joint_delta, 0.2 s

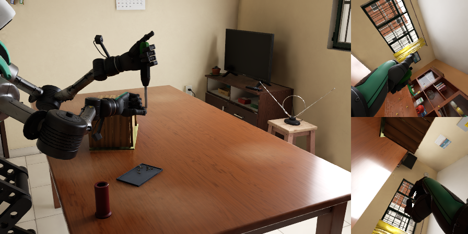R joints 70 50 -84 121 -16 -47 4, 576 -67 211, 96 -23 -17, 24 97 0, 0, tips 17 36 106, 18 58 108, 7 43 70, -10 41 63, -21 40 57. L joints 54 14 -47 104 -17 -28 147, 582 -116 436, 28 -93 25, -93 -32 -15, 0, tips 67 -95 79, 21 -38 82, 5 -29 72, -11 -30 71, -29 -43 75. Torso joints 233. Base. Camera 156 -1243 582, 39 87 -30, 91 -41 0

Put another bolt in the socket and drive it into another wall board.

R490496499524502464497500t500501500i500500500m500500503r500500501l500500501 L527507496507532480489500t497499501i500500498m500498496r500499497l500500499 B500500500
